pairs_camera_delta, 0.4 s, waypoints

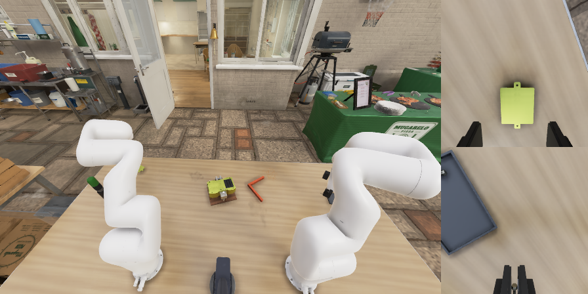R 597 255 818, -7 87 48, -62 33 -71, 6. L -586 92 994, 0 76 65, 50 -57 66, 66. Camera 816, 0 -75 -66

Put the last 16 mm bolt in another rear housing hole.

R: position x=-62 y=-18 z=-11 rotation rx=-3.8 ry=-29.6 rz=-11.5 grip=-1 | L: position x=+0 y=+0 z=+0
